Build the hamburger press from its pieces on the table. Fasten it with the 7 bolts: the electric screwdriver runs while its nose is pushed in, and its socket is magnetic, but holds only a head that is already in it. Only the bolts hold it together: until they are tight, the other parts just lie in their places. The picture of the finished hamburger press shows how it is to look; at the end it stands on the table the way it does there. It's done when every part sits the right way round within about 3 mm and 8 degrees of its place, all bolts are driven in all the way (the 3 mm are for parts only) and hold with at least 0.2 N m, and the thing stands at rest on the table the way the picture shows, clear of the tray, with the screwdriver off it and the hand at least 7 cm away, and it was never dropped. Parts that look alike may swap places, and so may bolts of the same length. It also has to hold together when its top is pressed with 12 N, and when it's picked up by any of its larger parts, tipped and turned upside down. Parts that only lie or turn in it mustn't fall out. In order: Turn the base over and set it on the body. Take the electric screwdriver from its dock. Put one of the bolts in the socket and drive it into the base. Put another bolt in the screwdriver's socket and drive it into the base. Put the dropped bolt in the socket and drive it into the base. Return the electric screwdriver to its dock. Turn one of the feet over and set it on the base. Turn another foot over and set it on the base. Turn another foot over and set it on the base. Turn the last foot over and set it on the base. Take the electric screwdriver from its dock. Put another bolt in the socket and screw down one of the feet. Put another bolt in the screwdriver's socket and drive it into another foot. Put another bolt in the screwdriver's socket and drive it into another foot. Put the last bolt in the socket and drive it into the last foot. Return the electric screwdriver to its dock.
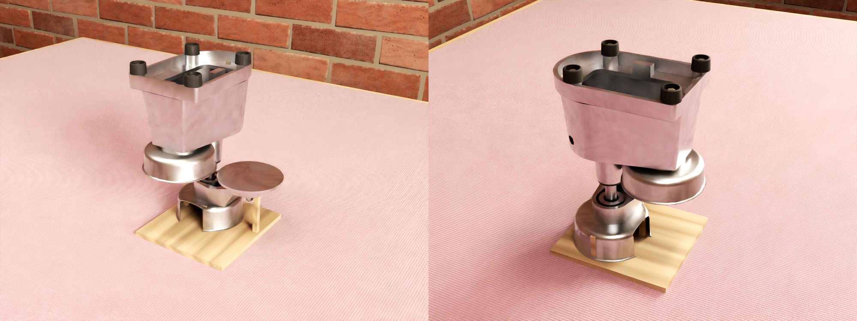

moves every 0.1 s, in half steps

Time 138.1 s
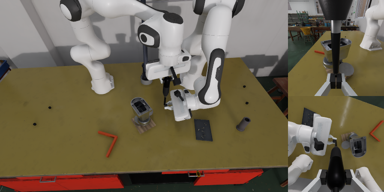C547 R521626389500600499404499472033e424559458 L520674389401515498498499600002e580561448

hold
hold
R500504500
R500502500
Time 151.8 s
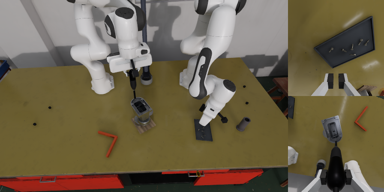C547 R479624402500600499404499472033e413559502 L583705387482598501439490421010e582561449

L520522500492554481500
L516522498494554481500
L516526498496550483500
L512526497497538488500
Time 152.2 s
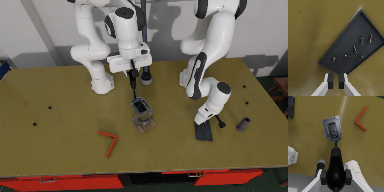C547 R479624402500600499404499472033e413559502 L587710386495600501413496451010e581564443

L508524499499526490500
L504520500499516494500
L502516500
hold
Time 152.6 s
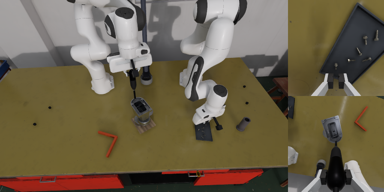C547 R479624402500600499404499472033e413559502 L588714386500600501407500464010e580566439

L500502500
hold
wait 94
R500500500 L500502500
L500506502
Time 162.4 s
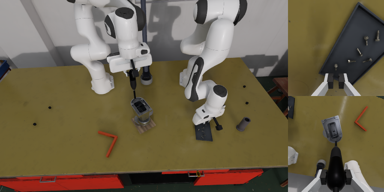C547 R479624402500600499404500472033e413559502 L588714386500600500407500463010e580567438

R500502500 L500512502
R500504500 L500516504
R500506500 L500516502
R500506500 L500514500
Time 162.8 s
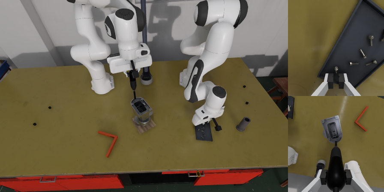C547 R479625402500600499404500472033e413559502 L588717387500600500407500463010e580568435

R500504502
R500502502 L500504500
hold
hold
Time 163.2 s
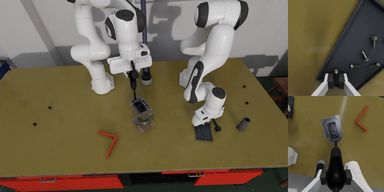C547 R479626402500600499404500472033e413559502 L588719387500600500407500463010e580569434

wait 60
R500500500
hold
R500502500
R500504500
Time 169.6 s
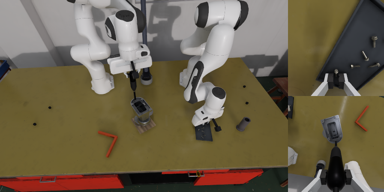C547 R479627402500600499404500472033e413559502 L588719387500600500407500463010e580569434

R500504500
R500502500
hold
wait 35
R502500502
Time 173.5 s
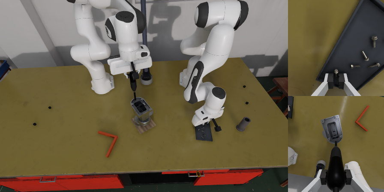C547 R479627402500600499404500472033e413559502 L588719387500600500407500463010e580569434

hold
R504502504
R501502506
hold
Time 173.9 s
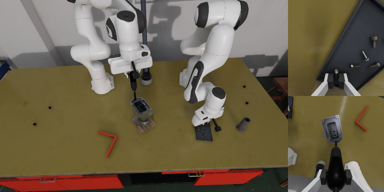C547 R479627403499600498404499472033e413559503 L588719387500600500407500463010e580569434

hold
R500502498
R498502496
R498502496
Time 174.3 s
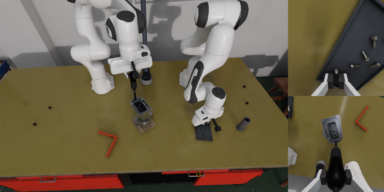C547 R479627402500600499404499472033e413559502 L588719387500600500407500463010e580569434

hold
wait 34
L500500498500500500491
R500504500
R500506500
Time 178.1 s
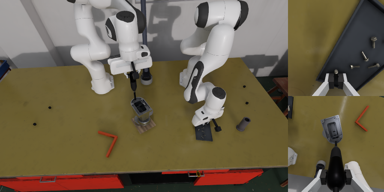C547 R479627402500600499404499472033e413559502 L588719386500600500407500463003e580569434

R500508500
R500510500
R500512500
hold
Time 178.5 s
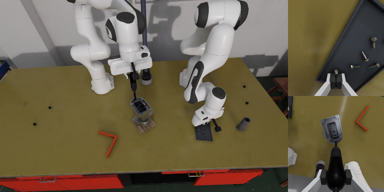C547 R479628402499600499404499472033e414559502 L588719386500600500407500463002e580569434

hold
hold
L500496500
L500492500
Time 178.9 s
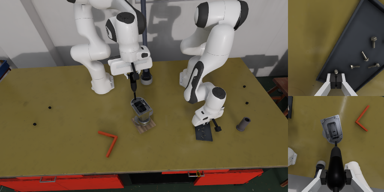C547 R479628402499600499404499472033e414559502 L588719387500600500407500463002e580569434

L500484500500498500500
R500508500 L498476502500494502500
L496470502501484506500
L492470501501474508500
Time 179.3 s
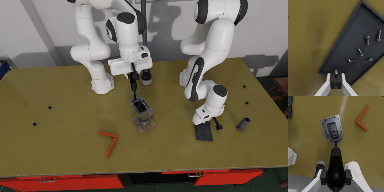C547 R479628402499600499404499472033e414559502 L587714387498600500409498458002e581566439

R500508500 L488474501503462512500
L484476500504452517500
R502508500 L482478500506446519500
L482478500508446519500
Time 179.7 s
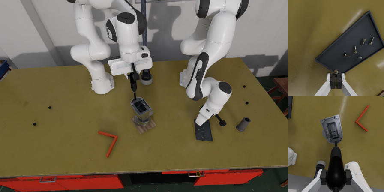C547 R479629402499600499404499472033e414559501 L584709387488599500428491431002e583563445

R500508500 L482480502510448517500
L480478502510448517500
L477480504512448517500
L479480504514448520500
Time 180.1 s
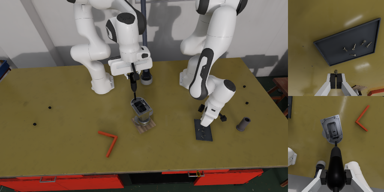C547 R479629402499600499404499472033e414559501 L581705387477597500457490410002e583561450

R500508502 L479480504516448520500
L478480502518450518500
L476480501520450518500
R500508500 L476478501520450518500
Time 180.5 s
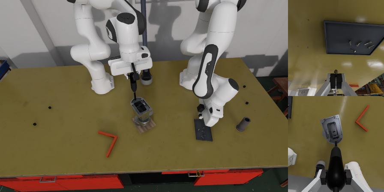C547 R479629402499600499404499472033e414559502 L575700388462593500500500400002e584559453

L474476501522452519500
L472480501524454519500
L472480499524454519500
L474482501526454519500
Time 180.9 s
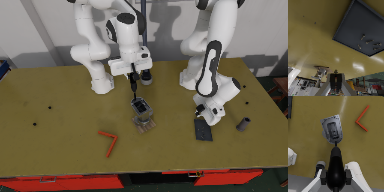C547 R479629402499600499404499472033e414559502 L570696388451587500534519408002e584558457

L472482501528454519500
L472482501530454519500
R500508500 L472478501530456519500
L470478501532458520500
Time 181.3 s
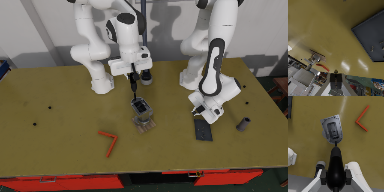C547 R479629402499600499404499472033e414559501 L564692388440580499558543431002e585558459

L470480501534460520500
L470482503536460520500
L470482503536462518500
L468482502536464518500
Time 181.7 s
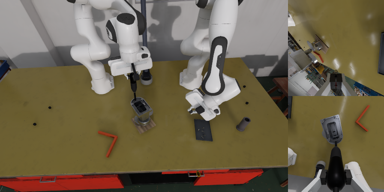C547 R479629402499600499404499472033e414559501 L557688389430571499567565464002e585557460

L468482500538464518500
R500508498 L468482500540464520500
L470482501542466521500
L470482501542468519500
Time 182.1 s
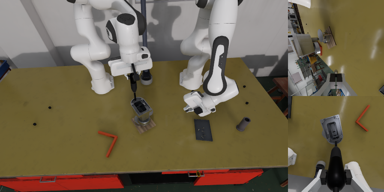C547 R479629402499600500404499472033e414558501 L551684389421561499561579503002e585557460

L470482499542470519500
R500506502 L470482501544472519500
L470484503546472519500
L468482502546472519500
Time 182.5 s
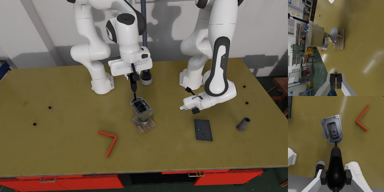C547 R479629402499600499404499472033e414559501 L544680389414551498545579542002e584557459

R500508500 L468484500546476519500
L470484499548478519500
L470486501548478519500
R500508500 L470488501548480519500
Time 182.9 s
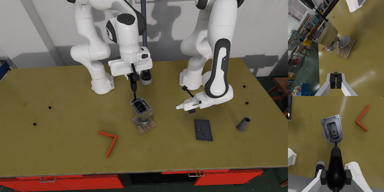C547 R479629402499600499404499471033e414559501 L538677389408539498525563574002e584558457

L468488500550482520500
L468488499552482520500
L468486500550484520500
L470486501550486520500
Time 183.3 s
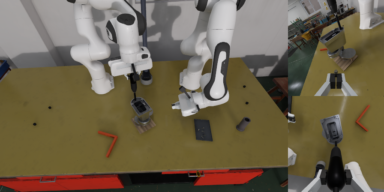C547 R479630402499600499404499472033e414559501 L531675389404527498507533594002e583559453

L468488500546490519500
L468490500540492516500
L468496500531494511500
L472500499519496508500
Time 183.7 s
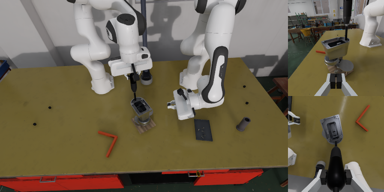C547 R479630402499600499404499472033e414559501 L524673389401516498499504600002e582561450

L478502500510498503500
L486502500
L492500499
hold
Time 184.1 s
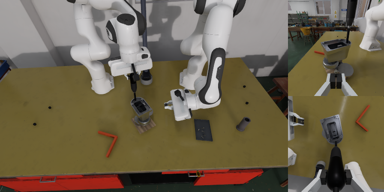C547 R479630402499600499404499472033e414559501 L520673389401515498498499600002e581561449

hold
L500500500
hold
hold
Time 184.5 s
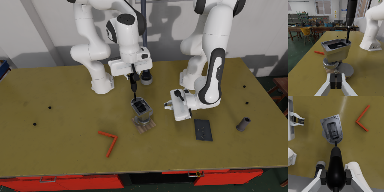C547 R479630402499600499404499472033e414559501 L520673389401515498498499600002e581561449

hold
hold
hold
hold
